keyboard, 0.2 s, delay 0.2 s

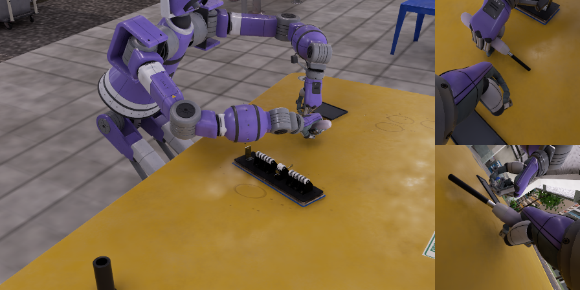R 314 888 1654, 54 83 9, 51 -41 76, 0, tips 35 64 102, 20 40 65, 5 39 65, -10 37 58. L 261 857 1809, -36 83 43, -19 -51 84, 0, tips 18 -41 105, 19 -54 108, 7 -45 63, -10 -43 56. Base. Camera 905, -2 48 88, 100 3 0

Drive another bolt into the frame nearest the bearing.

L> a14 f3 s7 k7 e12 l2
